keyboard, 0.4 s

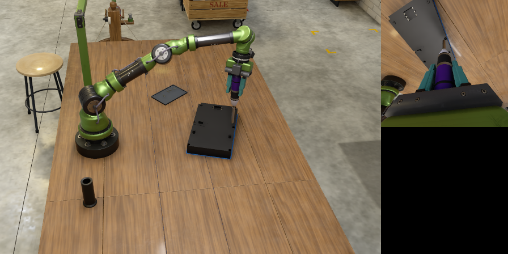R 198 921 1436, -10 98 -19, 93 2 -38, 38. Camera 1902, 2 61 79, 100 -3 0

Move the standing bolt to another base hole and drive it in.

> d6 f9 s1 q1 x38
